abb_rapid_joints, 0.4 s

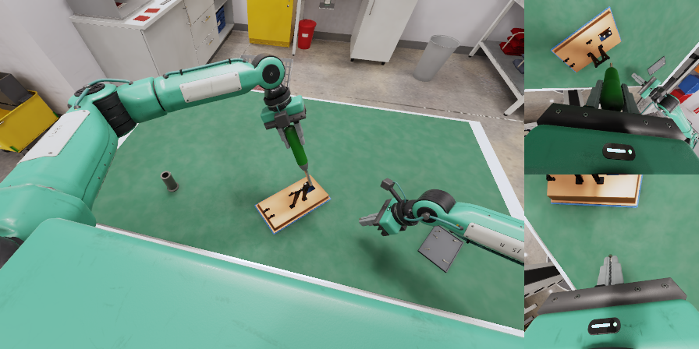R joints 59 63 -94 113 -103 44 -13, 472 -241 112, 10 43 -90, 88 -46 -12, 2. L joints 75 31 -78 95 98 -76 67, 575 27 311, -15 -44 -88, 15 -89 42, 33. Torso joints 752. Base. Camera 127 15 772, 56 14 -82, 23 -97 0
T_ROB_R: MoveAbsJ [59.3,63.4,-93.8,113.1,-103.4,43.6,-13.1], vmax, fine, tool0;
T_ROB_R: g_MoveTo 1.7;
T_ROB_L: MoveAbsJ [75.2,30.8,-77.8,95.1,98.3,-76.2,67.1], vmax, fine, tool0;
T_ROB_L: g_MoveTo 33.2;
Set_torso [752.4];
Set_base [0.0,0.0,0.0];

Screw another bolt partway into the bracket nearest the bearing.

T_ROB_R: MoveAbsJ [57.8,56.3,-92.0,116.0,-108.5,39.5,-15.5], vmax, fine, tool0;
T_ROB_R: g_MoveTo 0.0;
T_ROB_L: MoveAbsJ [66.3,41.2,-73.0,105.8,101.8,-65.9,56.2], vmax, fine, tool0;
T_ROB_L: g_MoveTo 23.5;
Set_torso [754.0];
